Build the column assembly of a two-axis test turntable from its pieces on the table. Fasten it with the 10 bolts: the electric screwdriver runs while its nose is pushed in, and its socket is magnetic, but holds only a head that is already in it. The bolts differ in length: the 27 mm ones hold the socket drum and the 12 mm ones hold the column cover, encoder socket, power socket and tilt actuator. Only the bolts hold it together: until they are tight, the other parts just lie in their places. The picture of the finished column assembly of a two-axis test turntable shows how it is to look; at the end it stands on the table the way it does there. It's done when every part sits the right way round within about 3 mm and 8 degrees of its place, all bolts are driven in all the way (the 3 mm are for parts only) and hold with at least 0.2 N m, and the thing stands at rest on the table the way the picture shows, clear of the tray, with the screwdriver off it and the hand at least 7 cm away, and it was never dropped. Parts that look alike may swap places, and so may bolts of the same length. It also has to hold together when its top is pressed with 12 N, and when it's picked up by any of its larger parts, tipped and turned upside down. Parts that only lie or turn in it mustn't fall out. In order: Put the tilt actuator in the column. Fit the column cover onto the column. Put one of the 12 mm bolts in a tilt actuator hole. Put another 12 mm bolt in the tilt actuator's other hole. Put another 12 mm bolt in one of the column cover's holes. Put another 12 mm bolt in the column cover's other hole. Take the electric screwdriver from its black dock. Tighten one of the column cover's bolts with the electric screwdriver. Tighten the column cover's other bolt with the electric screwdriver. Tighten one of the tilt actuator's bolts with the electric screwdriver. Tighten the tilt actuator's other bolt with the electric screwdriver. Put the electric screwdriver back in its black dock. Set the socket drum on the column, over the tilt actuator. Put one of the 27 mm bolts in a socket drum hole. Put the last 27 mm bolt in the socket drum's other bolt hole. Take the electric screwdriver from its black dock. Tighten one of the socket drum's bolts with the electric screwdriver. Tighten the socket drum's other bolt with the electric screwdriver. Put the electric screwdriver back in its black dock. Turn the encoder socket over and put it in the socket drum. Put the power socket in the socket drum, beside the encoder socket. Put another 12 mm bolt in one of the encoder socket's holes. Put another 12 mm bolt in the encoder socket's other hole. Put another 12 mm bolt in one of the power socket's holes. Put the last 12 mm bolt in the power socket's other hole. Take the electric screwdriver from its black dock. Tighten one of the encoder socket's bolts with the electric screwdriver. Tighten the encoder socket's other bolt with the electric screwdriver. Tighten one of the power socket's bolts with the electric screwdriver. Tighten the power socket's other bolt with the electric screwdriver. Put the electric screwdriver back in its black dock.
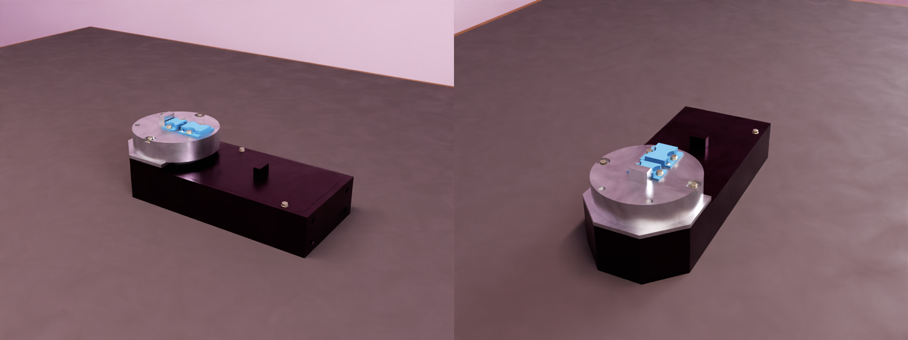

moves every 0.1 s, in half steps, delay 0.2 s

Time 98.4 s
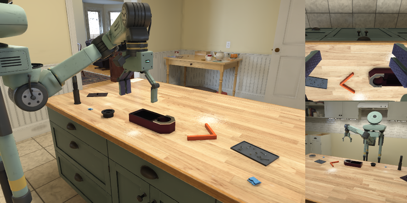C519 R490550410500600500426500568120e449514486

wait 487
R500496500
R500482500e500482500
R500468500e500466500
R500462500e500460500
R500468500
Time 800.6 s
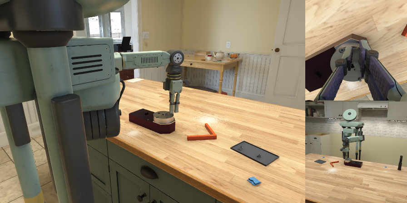C519 R525589488500600500550501413012e444529447

R501500502500406500500e500496500
R500498503500408500500
R498500504500406500500
R497500505500408500500
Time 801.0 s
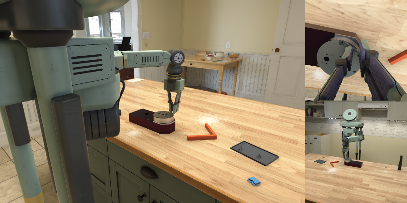C519 R525589488500600500590500456012e445528447

R495500504500408500500
R495500504503412500500
R497504500510442503500
R500508497521476507500
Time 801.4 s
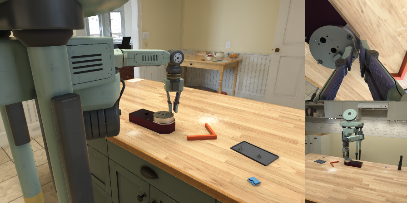C519 R524589489499600500596500529012e445525446

R502508496529496511500
R502506496533500512500
R501502494531500514500
R501500494532500515500
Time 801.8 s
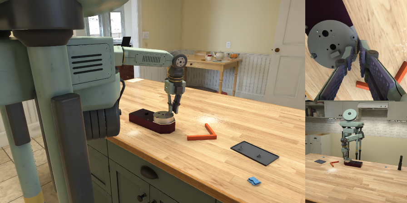C519 R525590488492598518592500539012e445519445

R502500496532502515500e517488499
R503500495534502514500e517506505
R503500495534500514500
R502500496532498515500e526504507
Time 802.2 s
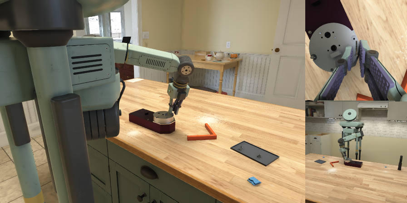C519 R525590487484591538592500539012e448516444

R502500496532500515500e527516512
R501502494531500514500
R502502493531500514500
R503502495534500514500
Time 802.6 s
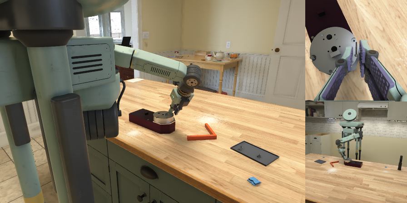C519 R525590486475577558592500539012e453518446

R502504496534500514500
R502504496532500515500
R502502496532500515500
R503502495532500515500e558504500
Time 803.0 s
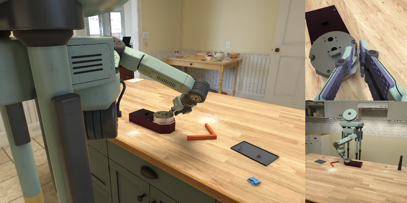C519 R526591485468556576592500539012e465517447

R502504496533500512500
R500504497533500512500
R500504497532500515500
R503504498531500514500e560522499
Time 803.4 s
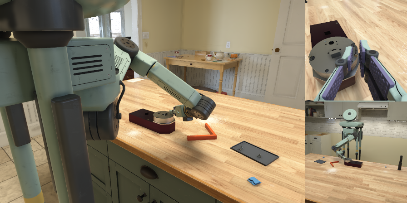C519 R526592485464536586592500539012e473519447

R503504498527500512500e561510493
R502504499522498508500e557496488
R500502500511498504500
R500498500504500502500
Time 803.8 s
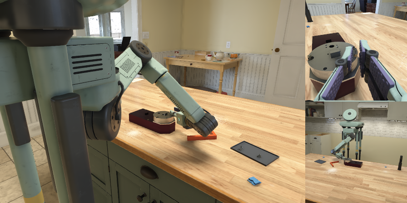C519 R527593484461512592592500539012e488522446

hold
hold
hold
hold
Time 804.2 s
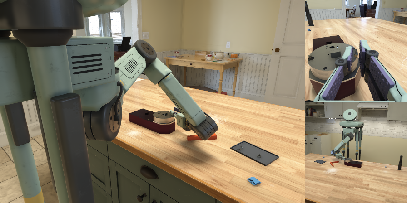C519 R527592484461510592592500539012e489522445

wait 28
R500502500
R500504500
R500506500
hold
hold
R500500500500500500488
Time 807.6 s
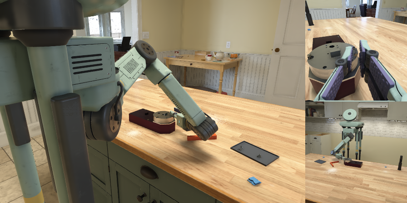C519 R527593484461510592592500539012e490522445

hold
hold
hold
hold
